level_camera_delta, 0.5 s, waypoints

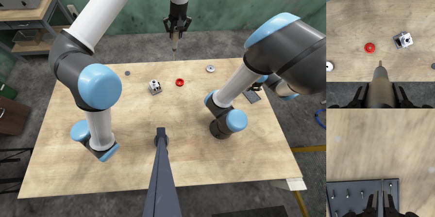R 654 783 491, -1 100 0, -38 0 93, 7. L 67 428 600, 0 100 0, -100 0 -6, 38. Camera 839, 0 92 38, 100 0 0

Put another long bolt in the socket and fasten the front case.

R509527507500499500502 L500499500500500500490
